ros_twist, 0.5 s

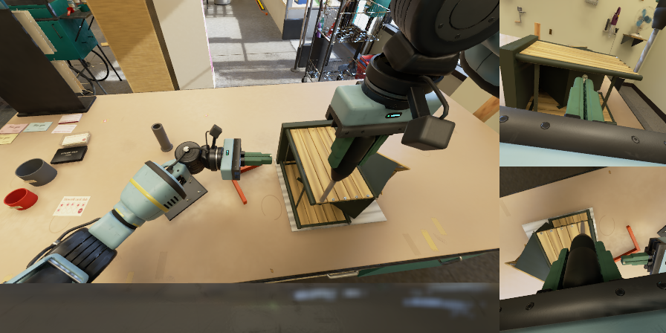R 385 -165 327, 1 0 -100, -11 99 0, 36. L 514 -49 174, -1 -100 0, -100 1 0, 2. Base. Head 0 52. Camera 176 0 573, 62 0 -79, 0 -100 0

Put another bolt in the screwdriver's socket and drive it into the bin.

right_twist: {linear: {x: -0.002, y: -0.001, z: -0.001}, angular: {x: 0.00, y: 0.00, z: 0.00}}
right_gripper: {position: 0.026}
left_twist: {linear: {x: 0.000, y: 0.000, z: 0.000}, angular: {x: 0.00, y: 0.00, z: 0.00}}
left_gripper: {position: 0.000}
cmd_vel: {linear: {x: 0.000, y: 0.000}, angular: {z: 0.000}}
head: {pan: 0.00, tilt: 0.00}
